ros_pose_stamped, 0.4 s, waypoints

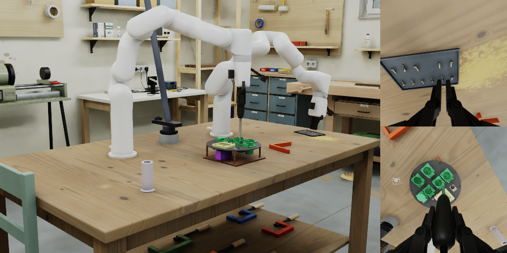R 479 -22 270, 0 -1 -100, 75 -66 1, 31. L 410 693 56, -4 -21 -98, 93 -38 5, 8. Camera 1681 -1496 498, -70 69 -18, 70 71 0
right_pose: {position: {x: 0.4785, y: -0.0224, z: 0.2698}, orientation: {x: 0.910, y: 0.414, z: -0.001, w: 0.004}}
right_gripper: {position: 0.0314}
left_pose: {position: {x: 0.4104, y: 0.6926, z: 0.0563}, orientation: {x: 0.826, y: 0.553, z: -0.075, w: 0.079}}
left_gripper: {position: 0.0080}

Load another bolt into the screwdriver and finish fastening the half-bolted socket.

right_pose: {position: {x: 0.4786, y: -0.0225, z: 0.2707}, orientation: {x: 0.910, y: 0.414, z: 0.002, w: 0.002}}
right_gripper: {position: 0.0000}
left_pose: {position: {x: 0.4093, y: 0.7048, z: 0.0545}, orientation: {x: 0.809, y: 0.579, z: -0.083, w: 0.065}}
left_gripper: {position: 0.0090}
